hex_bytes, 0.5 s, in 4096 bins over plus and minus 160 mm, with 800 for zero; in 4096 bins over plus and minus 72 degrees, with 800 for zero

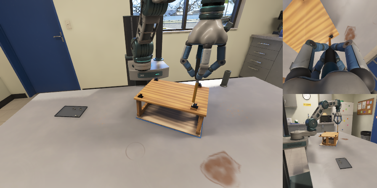R 190 165 410, 0 100 0, -26 0 -96, 17, tips 0 -18 155, 18 0 155, 0 18 155, -18 0 155. Base. Camera 448, -2 51 86, 100 4 0

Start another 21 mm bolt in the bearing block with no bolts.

7ED8047D0800800800FC2800800800800800800800800800800800800800800800
